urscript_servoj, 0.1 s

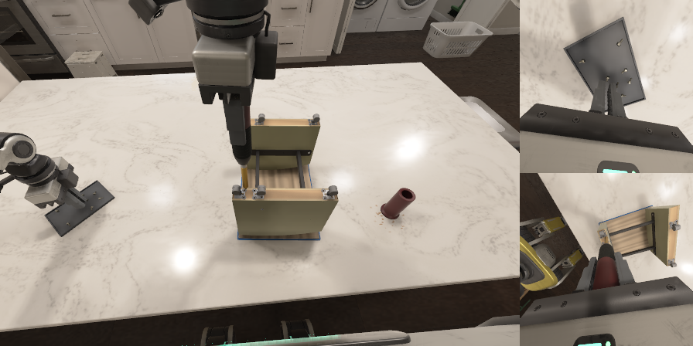R joints 106 15 -84 104 -72 96 8, 348 6 1106, 0 0 -100, 99 -14 0, 30. L joints 48 63 -67 73 77 -71 -70, 439 459 790, 0 0 -100, 98 20 0, 7. Torso joints 442. Base. Head -4 53. Camera 114 -5 1307, 60 -4 -80, -7 -100 0
servoj([1.8586, 0.2610, -1.4735, 1.8074, -1.2572, 1.6693, 0.1476]) # right
rq_move(186) # right
servoj([0.8336, 1.0940, -1.1607, 1.2670, 1.3353, -1.2312, -1.2291]) # left
rq_move(240) # left
set_torso([0.442])
set_base([0.000, 0.000, 0.0000])
set_head([-0.0689, 0.9234])

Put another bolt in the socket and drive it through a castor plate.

servoj([1.8567, 0.2544, -1.4753, 1.8028, -1.2597, 1.6671, 0.1489]) # right
rq_move(209) # right
servoj([0.8279, 1.0871, -1.1622, 1.2598, 1.3323, -1.2230, -1.2291]) # left
rq_move(236) # left
set_head([-0.0689, 0.9222])
